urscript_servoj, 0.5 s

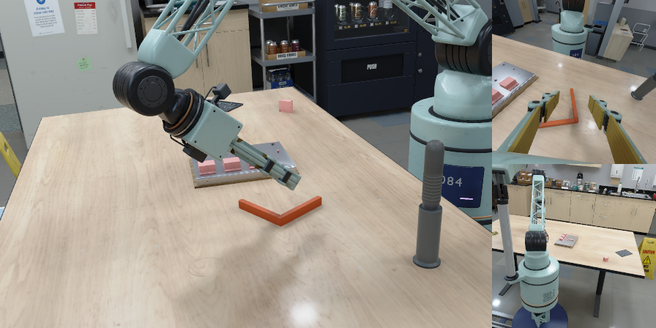R joints 31 52 83 3 95 4, 592 -317 114, -62 44 -65, 59 81 -1, 78. Torso joints 5. Base. Camera 1527 86 550, -83 -42 -38, -43 90 -6
servoj([0.5441, 0.9102, 1.4499, 0.0579, 1.6498, 0.0669])
rq_move(142)
set_torso([0.005])
set_base([0.000, 0.000, 0.0000])

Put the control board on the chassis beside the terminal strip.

servoj([0.3718, 0.8413, 1.4831, 0.0610, 1.4730, 0.0705])
rq_move(137)
